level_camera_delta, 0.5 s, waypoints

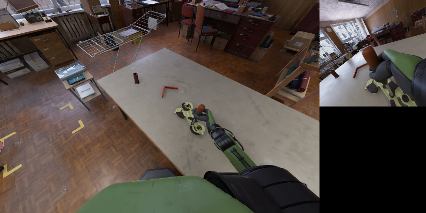R 208 546 349, -69 47 55, 57 -11 81, 1, tips 15 45 122, 24 62 123, 6 60 123, -10 45 58. Base. Head -5 54. Camera 1456, 0 81 59, 100 0 0

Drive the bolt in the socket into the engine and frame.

R502501501499501501499t498518492i498494498m500491495r500499499 B500500500 E498497
